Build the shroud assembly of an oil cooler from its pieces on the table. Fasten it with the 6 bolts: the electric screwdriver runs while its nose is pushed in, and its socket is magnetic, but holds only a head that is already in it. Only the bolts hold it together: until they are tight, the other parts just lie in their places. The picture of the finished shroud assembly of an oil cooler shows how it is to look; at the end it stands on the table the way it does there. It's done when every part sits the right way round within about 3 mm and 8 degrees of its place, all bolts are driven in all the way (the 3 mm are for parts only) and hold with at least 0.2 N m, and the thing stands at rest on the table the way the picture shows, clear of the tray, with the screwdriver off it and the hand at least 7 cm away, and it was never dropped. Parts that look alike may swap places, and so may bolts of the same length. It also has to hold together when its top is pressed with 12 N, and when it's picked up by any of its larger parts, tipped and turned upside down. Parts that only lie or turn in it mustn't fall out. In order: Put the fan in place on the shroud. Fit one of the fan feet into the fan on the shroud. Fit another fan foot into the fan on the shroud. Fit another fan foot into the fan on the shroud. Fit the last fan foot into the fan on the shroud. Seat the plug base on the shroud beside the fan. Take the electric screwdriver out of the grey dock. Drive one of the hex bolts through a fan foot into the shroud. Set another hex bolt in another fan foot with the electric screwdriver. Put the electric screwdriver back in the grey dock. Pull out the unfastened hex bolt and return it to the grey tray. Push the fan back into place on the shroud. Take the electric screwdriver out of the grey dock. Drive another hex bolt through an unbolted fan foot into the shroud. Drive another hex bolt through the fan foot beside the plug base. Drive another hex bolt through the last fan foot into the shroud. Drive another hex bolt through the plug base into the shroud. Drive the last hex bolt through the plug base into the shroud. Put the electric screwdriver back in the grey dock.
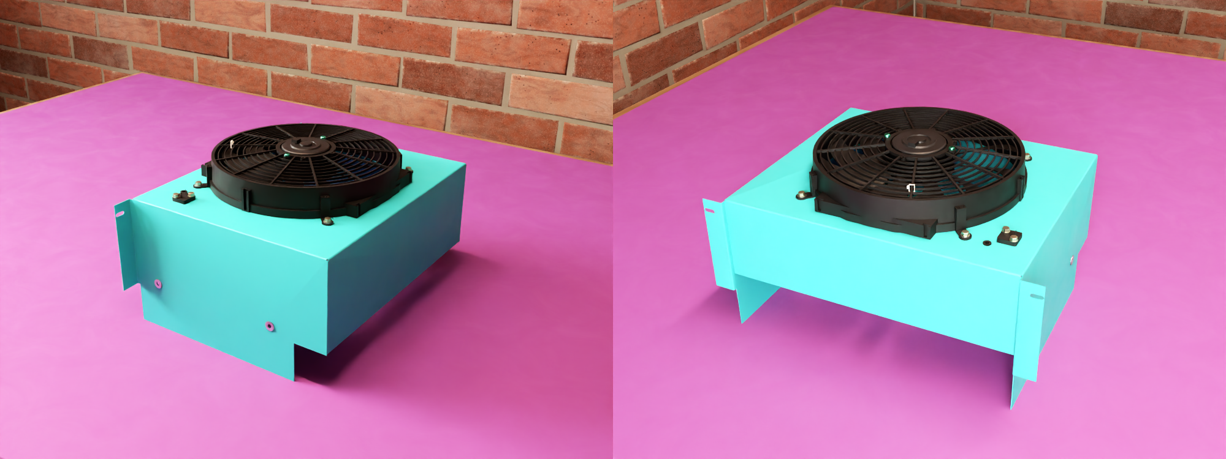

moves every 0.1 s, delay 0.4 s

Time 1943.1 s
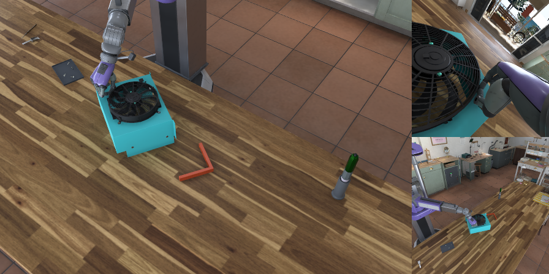C550 R403800553505600497447501415000t518540605i520551602m507533576r492529568l483530561e415748604

R499498501
R498497501
hold
R499497501
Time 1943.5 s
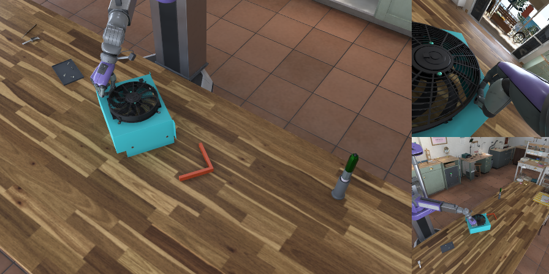C550 R403800553505600497447501415000t518540605i520551602m507533577r492529568l483531562e415748604

hold
hold
Rt501506496i501497498m500500499l501500500
Rm500500498r500500498l501500499
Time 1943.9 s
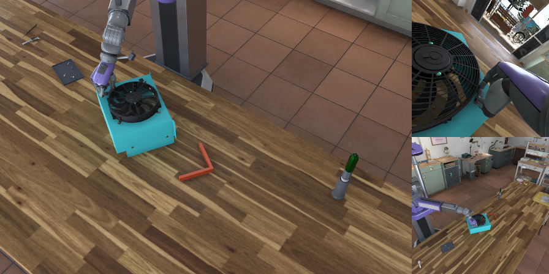C550 R403800553505600498447501415000t518540605i520551602m507533577r492529568l483531562e414747604

Rt501507496i501496498m500500497r500500497l501500498
Rt501508495m500499496r500500496l501500497
Ri500496498m500499496r500500496l501500497
hold
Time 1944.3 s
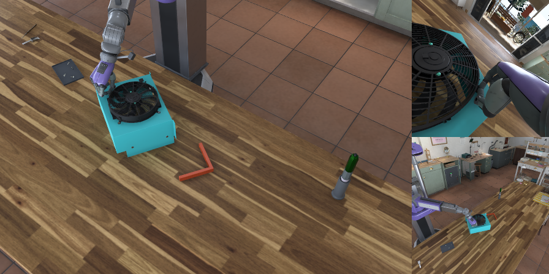C550 R403799553505600497447501415000t517540604i520551601m507533576r492529568l483531562e414747604

Rt501507496m500500498l500500498
Ri500496497
hold
Rm500500499
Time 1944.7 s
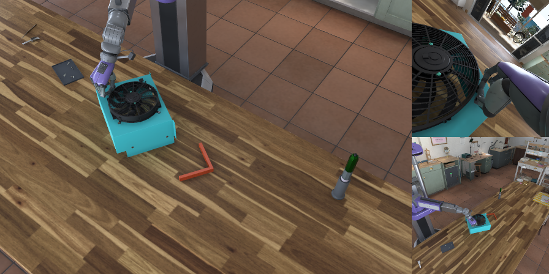C550 R403799553505600497447501415000t517541604i521550601m507532572r492529564l483531559e414747604

hold
hold
hold
hold
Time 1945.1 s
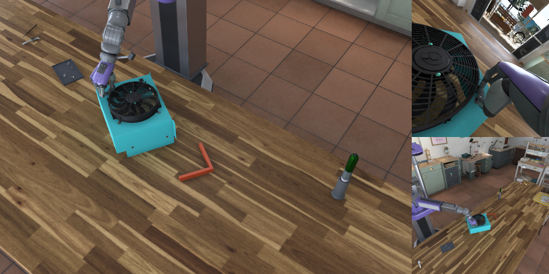C550 R403799553505600497447501415000t517541604i520551601m507532570r492529564l483531557e414747604

hold
hold
hold
hold
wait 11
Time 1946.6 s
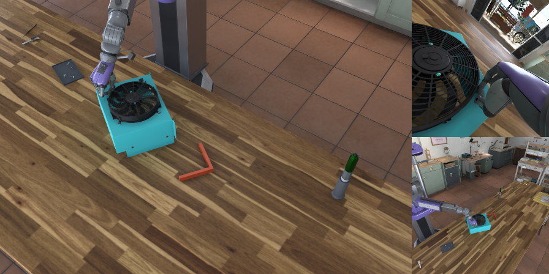C550 R403799553505600498447501415000t517541604i520551601m507532570r492529564l483531557e414747604

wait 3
Rt501505497i500498499m500500503r500500502l500500502
Rt501501499i499503501m500502509r499501505l500500506
Rt501497500i499507502m499503514r499501507l500501511
Rt501496500i499507502m499502508r499502511l500501507
hold
Rt500499500i500501500m500501503r500500505l500501502
Rt500496501i499503501r500500503l500501505
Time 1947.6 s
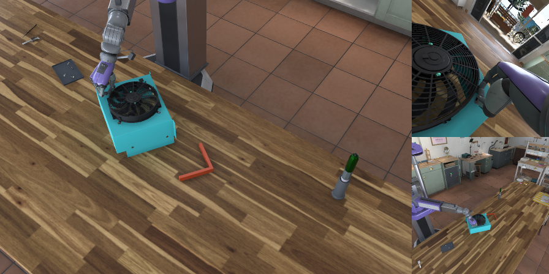C550 R403799553505600498447501415000t517541604i520553602m507533576r492530567l483531561e414747604

Rt500495502i499504501m500501503
Rt500496501m500501503l500500502
Rt500498499l500500501
Rr500500499
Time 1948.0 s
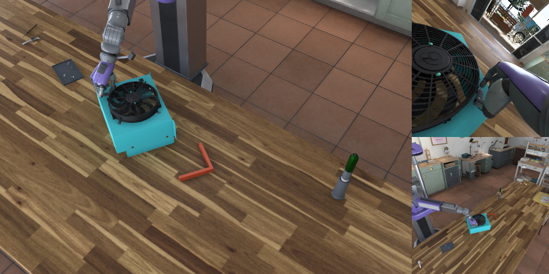C550 R403799553505600498447501415000t518538604i519558604m506535583r491531577l483532567e414747604

hold
hold
hold
hold
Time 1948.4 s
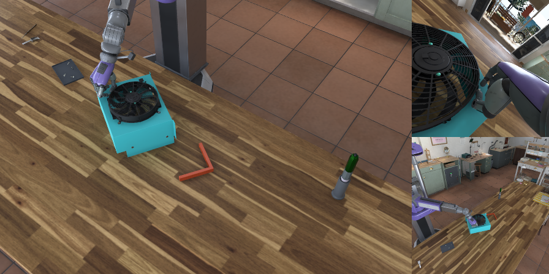C550 R403799553505600498447501415001t518533604i518562605m506536587r491531579l482532570e414747604

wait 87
R499500501500500499500
R499501501501500499500
R499503501501500499500
R499503501502500499500
R499502501
hold
hold
hold
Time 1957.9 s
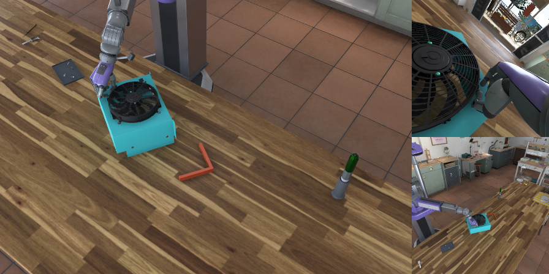C550 R402801553506600499447502415001t518533604i518562605m506536587r491531579l482532570e413748603

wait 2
Rt500503500i501497499
R500498502t500502500m500500499r500500499
Rt500504498i501495498m500499496r500499496l500500498
Rt500506497i501494497m500498496l501499496
R500499501t500506497m500498496r500499496
Rt499499501i499502501m500501503r500501502l500501502
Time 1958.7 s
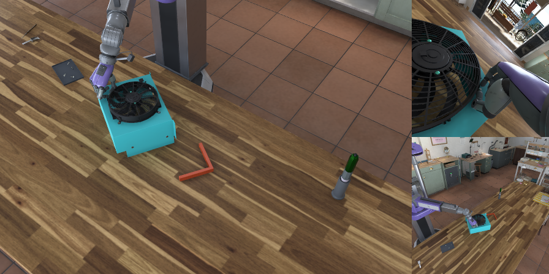C550 R402801553507600500447504415000t518534604i519561604m506536587r491531579l482532570e413748603

Ri499505503m500501503l500501502
R500499501500500499500t500497502l500501502
Rm500501502l500500502
Ri499500500
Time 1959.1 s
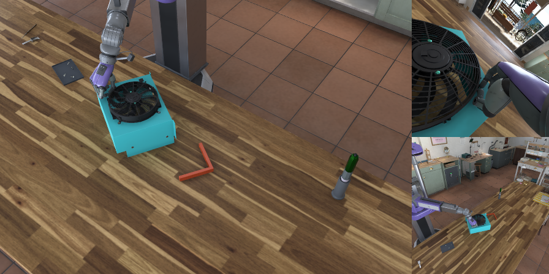C550 R402801553507600500447504415000t518539602i520555601m506534582r491530575l483531566e413748603

Ri500499500
hold
hold
hold
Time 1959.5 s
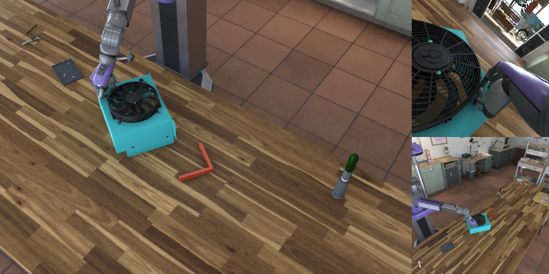C550 R403801553508600500447504415000t518536604i519560604m507536587r491532579l482532570e413748603

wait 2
Rt500503500i500497499
Rt500505500i501495498
hold
Rt500502500i500500499
Rt500500498i500499499m500500499r500499499
Rt500502497i500497498m500498496r500499496l500500498
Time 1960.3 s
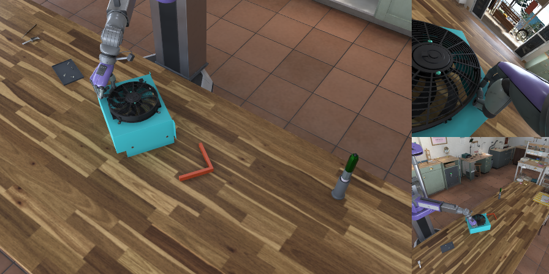C550 R403801553508600500447504415000t518538604i519557604m507536587r491532579l482532570e413748603

Rl501499497
Rt501502499m500498496r500499496l501499496
Ri500498500m500498496r500499496l501499496
Rm500499496r500499496
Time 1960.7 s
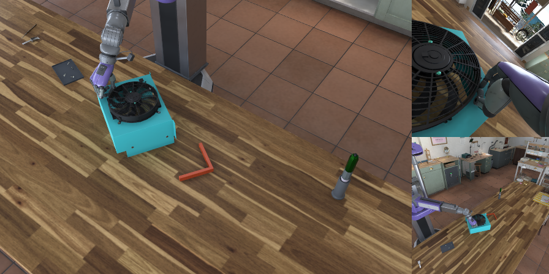C550 R403801553508600500447504415000t517540603i519556602m507536586r491531578l482532569e413748603

Rt500502499m500499496r500499496l501500498
Rr500499496
Rm500500498
Rr500500497
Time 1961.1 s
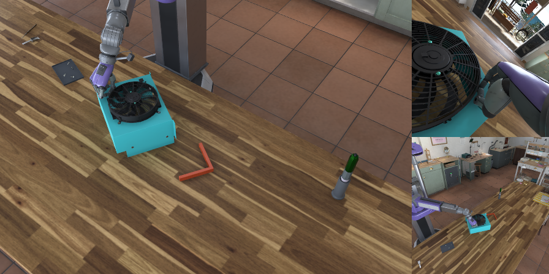C550 R403801553508600500447504415000t518540603i520555602m507534580r491530573l483531564e413748603

Rm500500499
hold
hold
hold
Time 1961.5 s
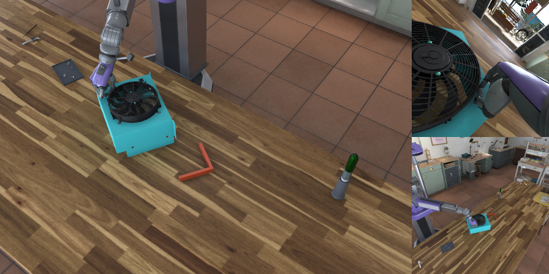C550 R403801553508600500447504415000t518540603i520555602m507533578r492529571l483531563e413748603

hold
hold
hold
hold
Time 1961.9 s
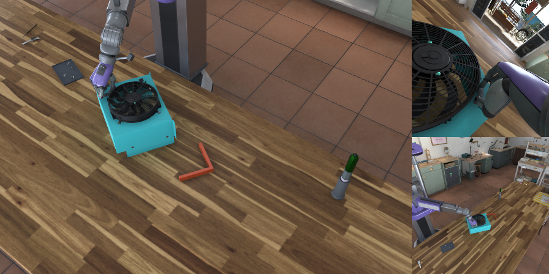C550 R403801553508600500447504415000t518540603i520555602m507533577r492530570l483531563e413748603

hold
hold
hold
hold
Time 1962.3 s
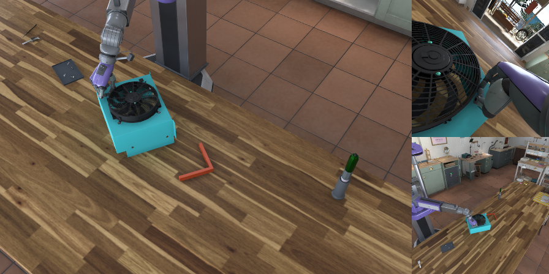C550 R403801553508600500447504415000t518540603i520555602m507533577r492530570l483531563e413747603

hold
hold
hold
hold
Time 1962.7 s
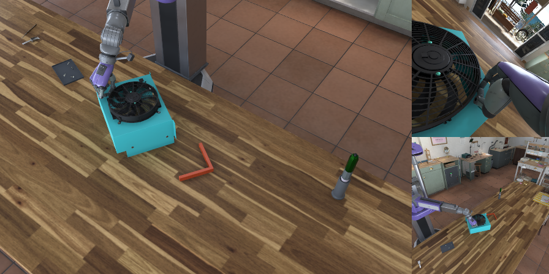C550 R403801553508600500447504415000t518540603i520555602m507533577r492530570l483531563e413748603

hold
hold
hold
hold
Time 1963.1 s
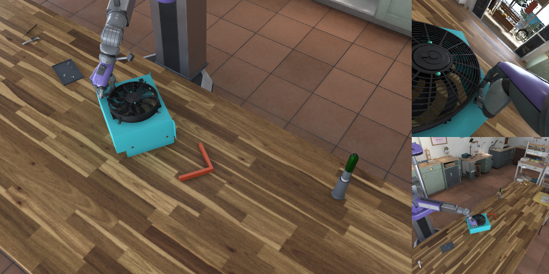C550 R403801553508600500447504415000t518540603i520555602m507533577r492530570l483531563e413748603

hold
hold
Rt500503499
hold
hold
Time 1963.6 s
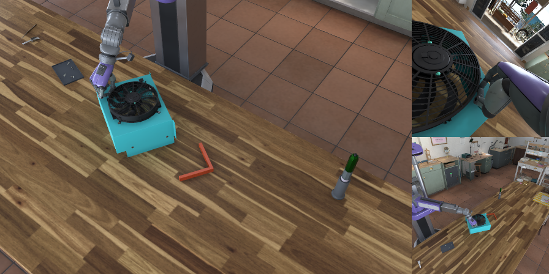C550 R403801553508600500447504415000t518540603i520555602m507533577r492530570l483531563e413747603

hold
hold
hold
hold
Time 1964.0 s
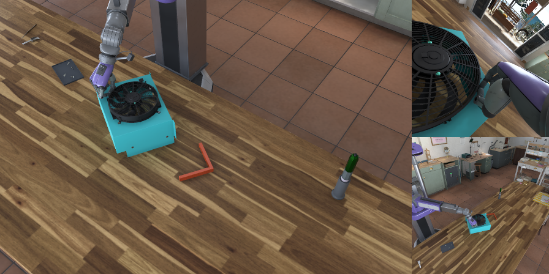C550 R403801553508600500447504415000t518540603i520555602m507533577r492530570l483531563e413747603

Rt500502499i500498500
Rt500501500i500499500r500500499l500501500
Rt500499500i500501500r500501500l501500500
Rr500500501l500499500
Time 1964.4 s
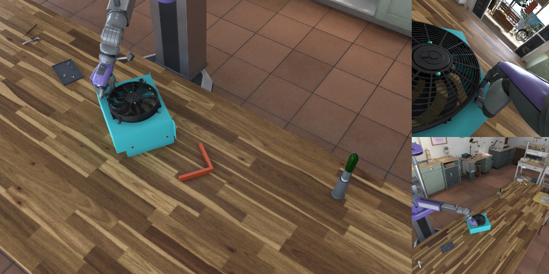C550 R403801553508600500447504415000t518540603i519555602m507533577r492530570l483531563e413747603

Rt500498500r500499500l500499500
Ri500502501r500499500
Rt500498500r500500499l500501500
Rt500499500i499502501
